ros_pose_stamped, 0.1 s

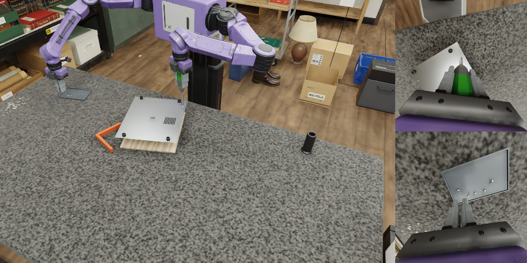R 585 -427 48, 3 1 -100, -34 94 0, 10. L 351 196 205, -2 0 -100, 18 98 0, 33. Base. Camera 1252 941 919, -62 -45 -65, -60 80 1
right_pose: {position: {x: 0.5854, y: -0.4271, z: 0.0477}, orientation: {x: -0.170, y: 0.985, z: 0.004, w: 0.018}}
right_gripper: {position: 0.0095}
left_pose: {position: {x: 0.3514, y: 0.1961, z: 0.2052}, orientation: {x: -0.089, y: -0.996, z: 0.001, w: 0.009}}
left_gripper: {position: 0.0333}
base: {forward: 0.0000, left: 0.0000, turn_left: 0.000}

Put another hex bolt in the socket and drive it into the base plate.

right_pose: {position: {x: 0.5848, y: -0.4271, z: 0.0477}, orientation: {x: -0.170, y: 0.985, z: 0.005, w: 0.019}}
right_gripper: {position: 0.0098}
left_pose: {position: {x: 0.3511, y: 0.1965, z: 0.2042}, orientation: {x: -0.089, y: -0.996, z: 0.000, w: 0.009}}
left_gripper: {position: 0.0232}
base: {forward: -0.0001, left: 0.0000, turn_left: 0.000}
